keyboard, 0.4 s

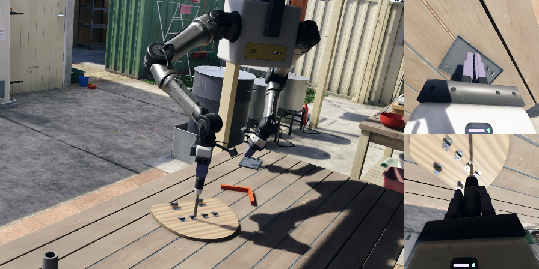R 79 600 1467, 0 100 0, -10 0 -99, 31. L 331 749 2135, -45 89 -8, -17 0 99, 2. Base. Camera 801, 4 30 95, 99 -13 0

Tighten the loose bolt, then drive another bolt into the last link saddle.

R> f2 x31 L> a1 r1 s1
